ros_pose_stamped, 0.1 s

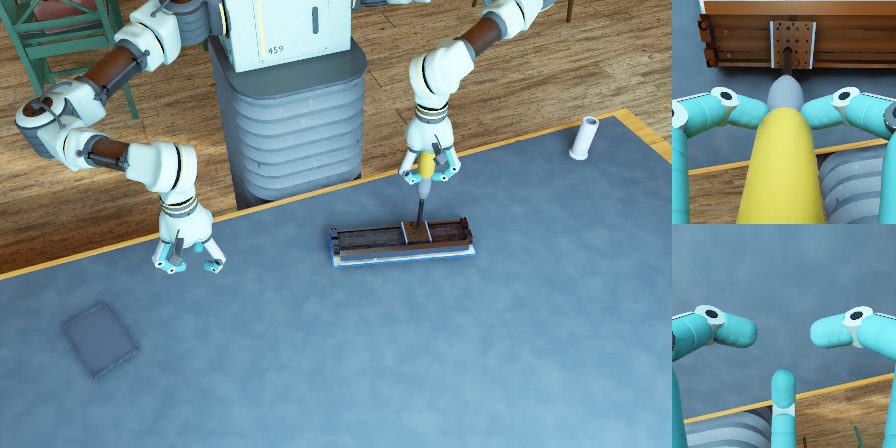R 483 -328 141, 1 0 -100, -76 -65 -1, 40, tips 0 -28 133, 24 14 132, -24 14 133. L 462 156 181, 5 2 -100, 26 -96 -1, 24, tips 0 21 132, 17 -10 132, -17 -11 132. Base. Camera 1218 -331 986, -63 24 -73, 36 93 0
right_pose: {position: {x: 0.4830, y: -0.3283, z: 0.1405}, orientation: {x: -0.908, y: 0.419, z: -0.002, w: 0.002}}
right_gripper: {position: 0.0401}
right_thumb: {thumb_x: 0.0000, thumb_y: -0.0280, thumb_z: 0.1328}
right_index: {index_x: 0.0244, index_y: 0.0138, index_z: 0.1324}
right_middle: {middle_x: -0.0245, middle_y: 0.0139, middle_z: 0.1326}
left_pose: {position: {x: 0.4624, y: 0.1565, z: 0.1811}, orientation: {x: -0.991, y: -0.133, z: -0.025, w: 0.007}}
left_gripper: {position: 0.0244}
left_thumb: {thumb_x: 0.0000, thumb_y: 0.0210, thumb_z: 0.1316}
left_index: {index_x: 0.0173, index_y: -0.0096, index_z: 0.1323}
left_middle: {middle_x: -0.0167, middle_y: -0.0105, middle_z: 0.1315}
base: {forward: 0.0000, left: 0.0000, turn_left: 0.000}

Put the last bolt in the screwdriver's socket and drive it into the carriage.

right_pose: {position: {x: 0.4828, y: -0.3284, z: 0.1407}, orientation: {x: -0.908, y: 0.419, z: -0.002, w: 0.002}}
right_gripper: {position: 0.0400}
right_thumb: {thumb_x: 0.0000, thumb_y: -0.0276, thumb_z: 0.1328}
right_index: {index_x: 0.0245, index_y: 0.0137, index_z: 0.1323}
right_middle: {middle_x: -0.0246, middle_y: 0.0139, middle_z: 0.1325}
left_pose: {position: {x: 0.4692, y: 0.1545, z: 0.1809}, orientation: {x: -0.991, y: -0.133, z: -0.007, w: 0.014}}
left_gripper: {position: 0.0093}
left_thumb: {thumb_x: 0.0010, thumb_y: 0.0070, thumb_z: 0.1216}
left_index: {index_x: -0.0026, index_y: 0.0034, index_z: 0.1143}
left_middle: {middle_x: -0.0022, middle_y: -0.0029, middle_z: 0.1213}
base: {forward: 0.0000, left: -0.0001, turn_left: 0.000}
